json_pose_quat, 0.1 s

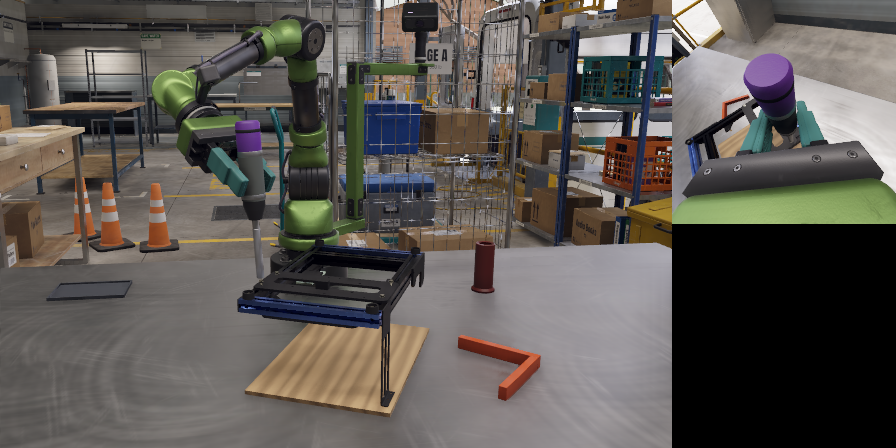R 251 -427 292, 84 -12 -52, -15 -99 -2, 36. Camera 859 -1052 431, -58 78 -22, 80 60 0
{"arm": {"position": [0.251, -0.427, 0.292], "rotation": [0.028, 0.870, -0.070, 0.488], "gripper": 0.036}}

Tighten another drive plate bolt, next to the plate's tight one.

{"arm": {"position": [0.250, -0.425, 0.291], "rotation": [0.028, 0.869, -0.069, 0.488], "gripper": 0.026}}
